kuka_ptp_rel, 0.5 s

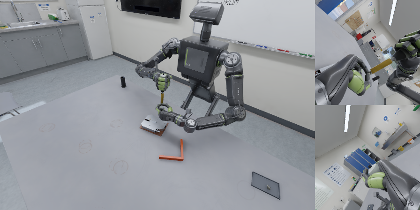R joints 45 35 -55 119 19 -12 125, 441 64 346, -12 98 13, 98 10 16, 0, tips 36 64 103, 19 35 73, 5 33 73, -9 29 68, -20 29 64. L joints 32 31 -48 85 141 -47 -3, 444 -10 164, -49 -86 11, -87 50 0, 0, tips 17 -38 106, 19 -52 107, 7 -45 62, -10 -43 56, -22 -42 51. Torso joints 383. Base. Camera 993 422 714, -60 -50 -63, -65 76 2

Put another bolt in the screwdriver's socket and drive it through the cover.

R: PTP_REL {A1 2.46, A2 -0.19, A3 -2.54, A4 0.75, A5 0.11, A6 -3.24, A7 -1.37}
